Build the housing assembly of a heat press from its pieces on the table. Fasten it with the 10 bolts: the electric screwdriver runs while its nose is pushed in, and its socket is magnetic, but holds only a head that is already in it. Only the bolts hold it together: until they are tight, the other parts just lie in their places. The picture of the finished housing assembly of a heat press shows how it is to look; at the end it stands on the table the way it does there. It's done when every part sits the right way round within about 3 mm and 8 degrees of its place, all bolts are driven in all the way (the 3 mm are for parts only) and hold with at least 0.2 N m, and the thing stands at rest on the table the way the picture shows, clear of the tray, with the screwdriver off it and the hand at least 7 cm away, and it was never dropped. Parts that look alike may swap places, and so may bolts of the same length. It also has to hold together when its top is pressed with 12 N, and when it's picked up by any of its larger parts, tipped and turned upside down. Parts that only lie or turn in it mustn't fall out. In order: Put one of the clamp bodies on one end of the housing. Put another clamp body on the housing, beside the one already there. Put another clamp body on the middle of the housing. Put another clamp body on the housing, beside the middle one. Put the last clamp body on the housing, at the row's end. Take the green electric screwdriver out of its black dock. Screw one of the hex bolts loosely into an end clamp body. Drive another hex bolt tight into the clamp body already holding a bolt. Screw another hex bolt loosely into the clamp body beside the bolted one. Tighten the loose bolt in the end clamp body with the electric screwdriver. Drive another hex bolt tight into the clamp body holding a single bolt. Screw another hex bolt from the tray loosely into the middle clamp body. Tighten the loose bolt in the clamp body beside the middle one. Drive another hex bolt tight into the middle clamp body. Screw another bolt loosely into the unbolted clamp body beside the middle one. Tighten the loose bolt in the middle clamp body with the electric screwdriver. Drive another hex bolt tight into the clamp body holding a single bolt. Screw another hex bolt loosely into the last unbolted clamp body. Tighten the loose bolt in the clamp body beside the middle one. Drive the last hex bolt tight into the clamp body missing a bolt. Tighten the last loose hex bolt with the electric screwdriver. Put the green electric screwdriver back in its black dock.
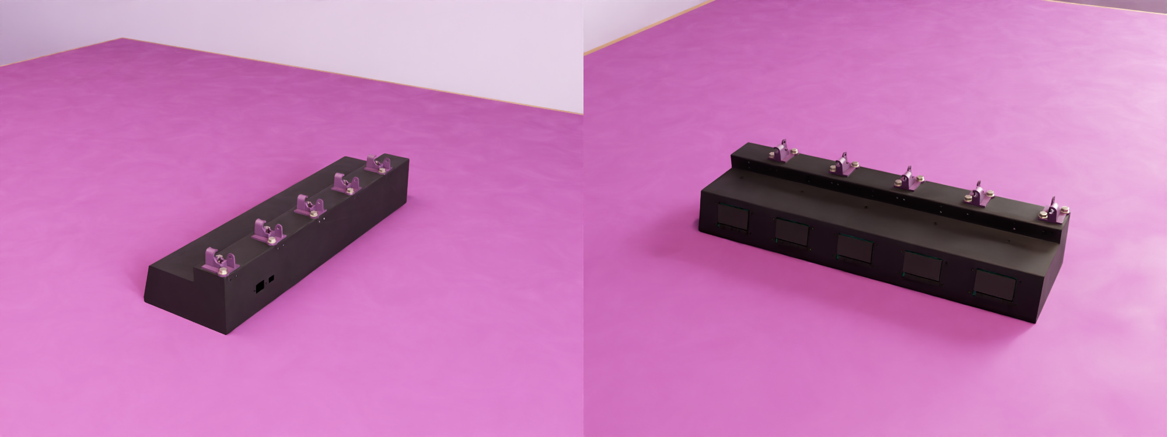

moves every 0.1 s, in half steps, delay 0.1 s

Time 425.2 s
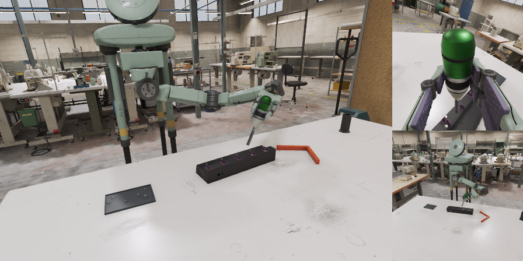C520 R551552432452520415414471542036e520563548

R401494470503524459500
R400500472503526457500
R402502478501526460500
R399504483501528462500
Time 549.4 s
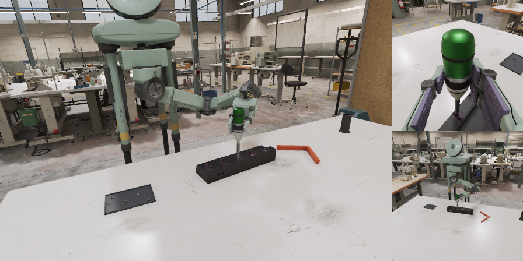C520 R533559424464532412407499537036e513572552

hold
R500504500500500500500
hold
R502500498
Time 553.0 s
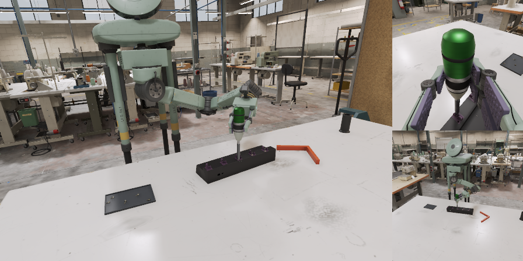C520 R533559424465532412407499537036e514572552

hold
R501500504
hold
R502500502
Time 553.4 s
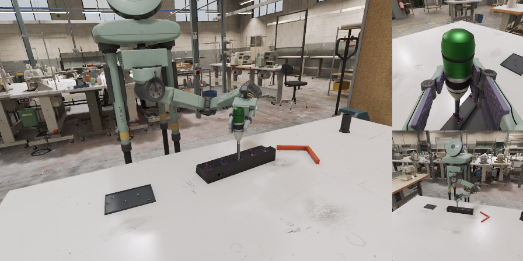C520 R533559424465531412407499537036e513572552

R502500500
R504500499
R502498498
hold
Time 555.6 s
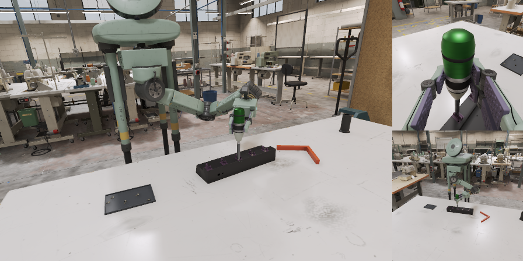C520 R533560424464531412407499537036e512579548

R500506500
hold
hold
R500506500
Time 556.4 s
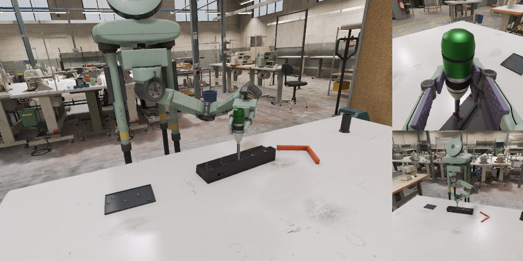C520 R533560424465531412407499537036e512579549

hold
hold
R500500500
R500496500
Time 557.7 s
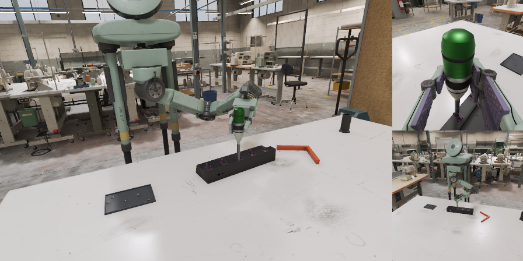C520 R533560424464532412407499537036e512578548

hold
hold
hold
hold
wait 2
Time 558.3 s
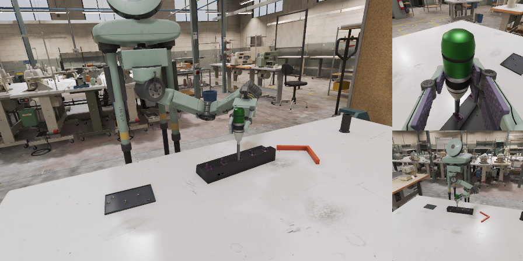C520 R533560424465532412407499537036e512578548

hold
hold
hold
hold
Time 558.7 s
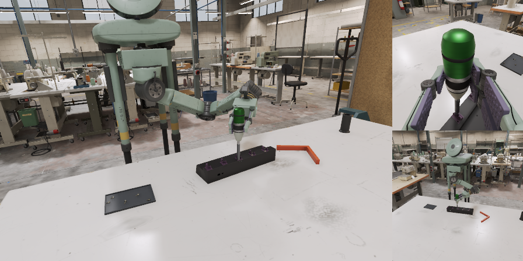C520 R533560424464532412407499537036e512578548

hold
hold
hold
hold
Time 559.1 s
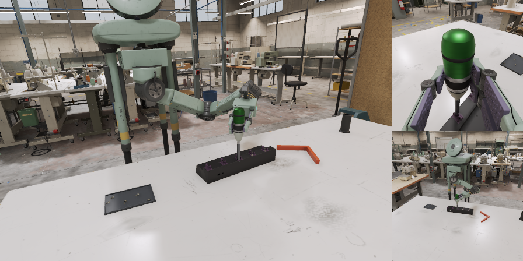C520 R533560424465532412407499537036e512578548

hold
hold
hold
hold
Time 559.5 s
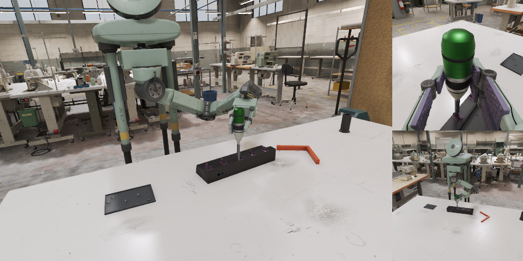C520 R533560424465532412407499537036e512578548

hold
R500500502
hold
R493502495507500495500
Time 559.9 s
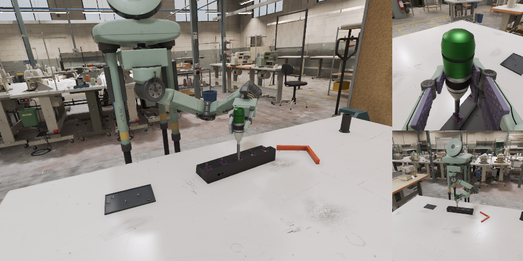C520 R533560424465531412407499537036e512578548

R488502485515500488500
R483502480520500483500
R483502480520500483500
R483504480520500481500
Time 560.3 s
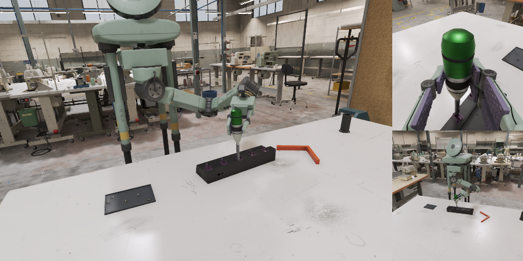C520 R531560421467542415407503537036e516571548

R481506478522500481500
R483506480520500483500
R486506482518500486500
R488502485513500488500
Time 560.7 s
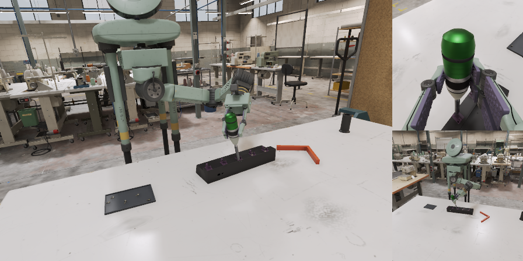C520 R527561416474558423408509538036e523558546

R491496491509500491500
R491490491505500493500
R491486491
R509478505495500505500
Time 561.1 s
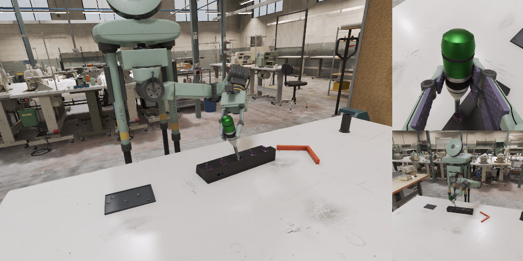C520 R525561414478566428409512539036e526550542

R531472522487500512500
R553470540478500519500
R567472548473500524500
R567476548473500524500
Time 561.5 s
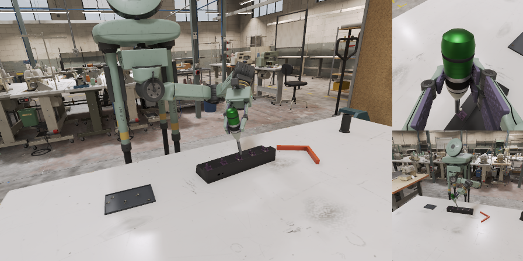C520 R530556418474558423408509538036e523556545

R564482544475500523500
R551490536478500519500
R538498527484500514500
R520500516491500507500
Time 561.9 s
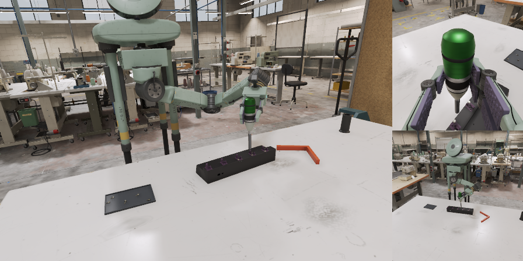C520 R544552428465537414407500537036e518569547

hold
hold
hold
hold
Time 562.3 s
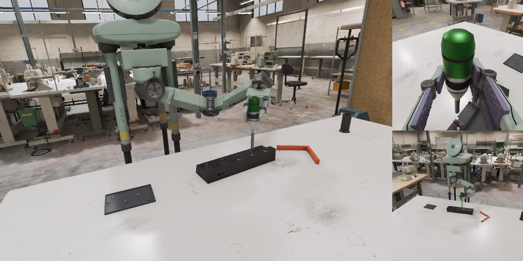C520 R547552430464532412407499537036e517572547

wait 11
R500502502
R501508504
R502510504
R501508504
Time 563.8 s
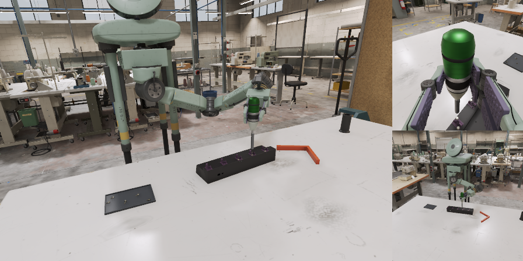C520 R547553430464532412407499537036e516572547

R501508506
R501508506
R503508506
R501510504
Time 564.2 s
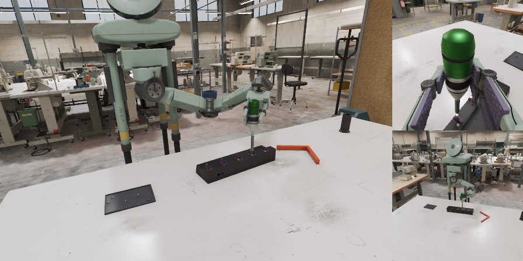C520 R547555431464532412407499537036e515574547

R500510502
R500508500
R500506500
R500506500
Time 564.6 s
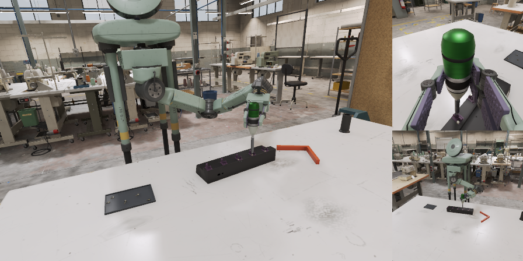C520 R547558431464532412407499537036e515575547

R500504500
R500504500
R500504502
R500504502
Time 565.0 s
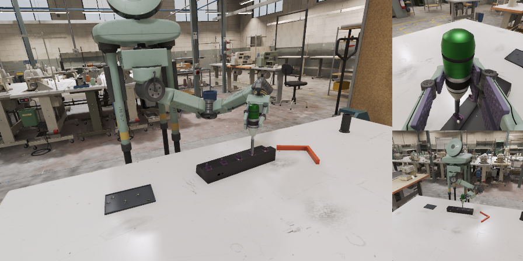C520 R547559431464532412407499537036e514576547

R500504502
R498506500
R498504500
R500506500
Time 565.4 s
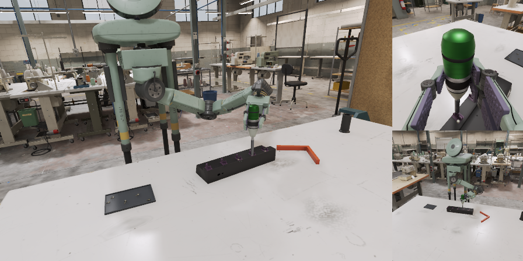C520 R547560431464532412407499537036e514577547

R500506500
R500506500
R500506500
hold
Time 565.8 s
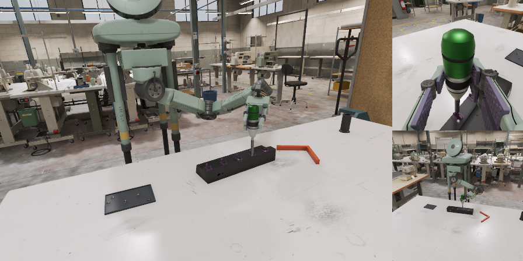C520 R547560431465531412407499537036e514577547

R500508500
hold
hold
hold
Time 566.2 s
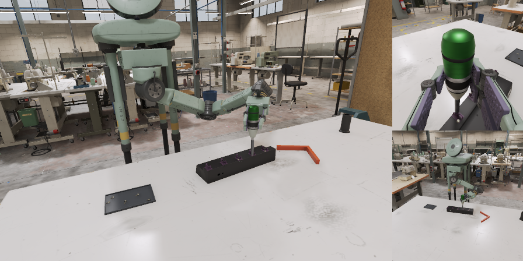C520 R547560431465531412407499537036e513577547

hold
hold
hold
R500506498
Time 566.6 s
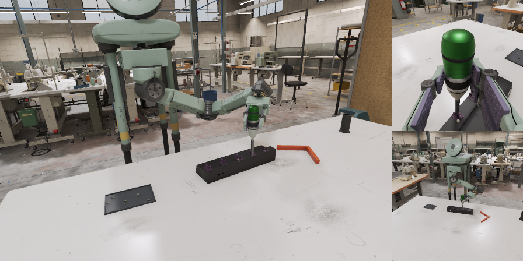C520 R547560431465531412407499537036e513577547

hold
R500506500
R502506500502500500500
hold
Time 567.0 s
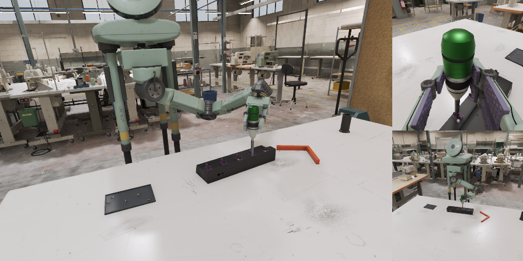C520 R547560431464532412407499537036e513577547

R500506500
hold
hold
hold
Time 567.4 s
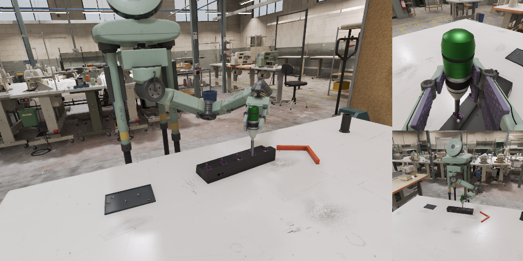C520 R547561431465532412407499537036e513577547

hold
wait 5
R500504500
R500500500
R500498500
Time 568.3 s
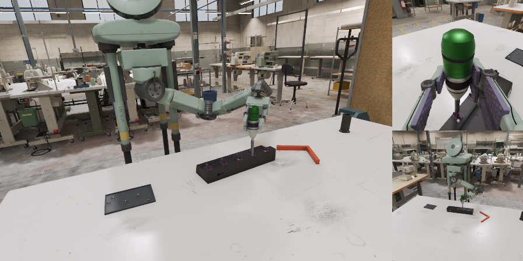C520 R547560431465532412407499537036e513577547

hold
hold
hold
hold
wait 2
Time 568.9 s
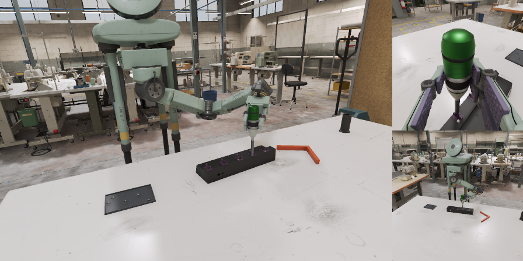C520 R547560431465532412407499537036e514577547

hold
hold
hold
hold
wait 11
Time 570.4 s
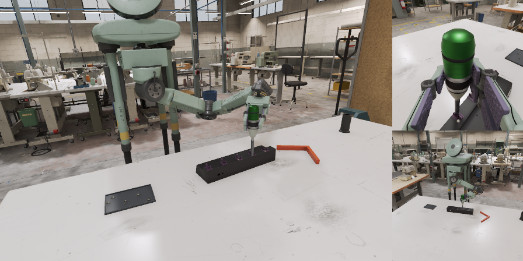C520 R547560431465532412407499537036e514577547

hold
hold
hold
hold
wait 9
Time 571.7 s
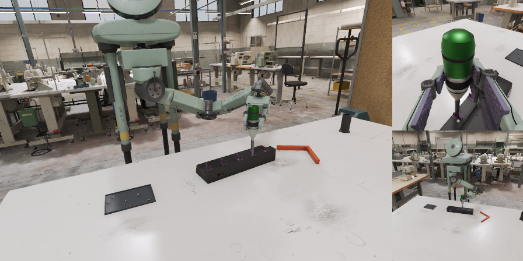C520 R547560431465532412407499537036e514577547

hold
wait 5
R500502500
R499502496504500499500
R493500491509500495500
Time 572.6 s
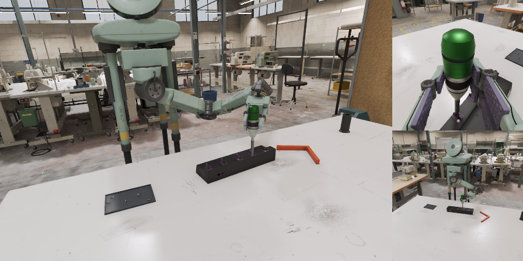C520 R547560431465532412407499537036e514577547

R486500486515500488500
R482502482518500484500
R481502480520500483500
R481502480520500483500
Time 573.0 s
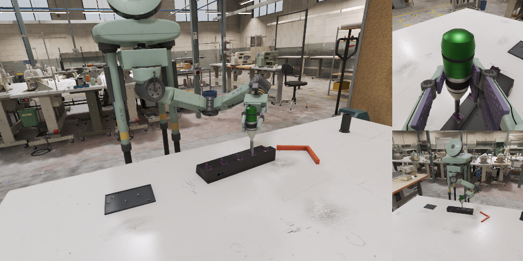C520 R545560428468543416407503537036e517570548

R479502480520500483500
R481502480520500483500
R484502482518500486500
R488498485513500490500
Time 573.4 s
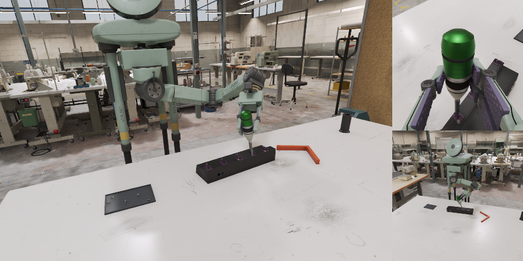C520 R541561424475560424408509538036e522560547

R491494489507500493500
R493488491505500495500
R493486491506498499500
R486484486511492509500
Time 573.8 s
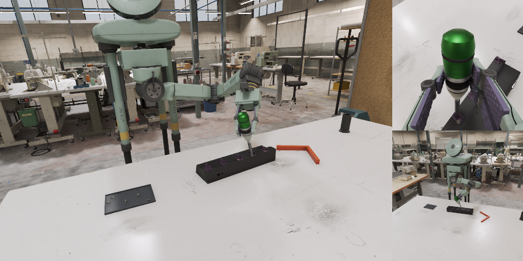C520 R538561421479567429409512539036e524553544

R477486479521486520500
R470494474532476530500
R464500468539468535500
R461504467543462537500
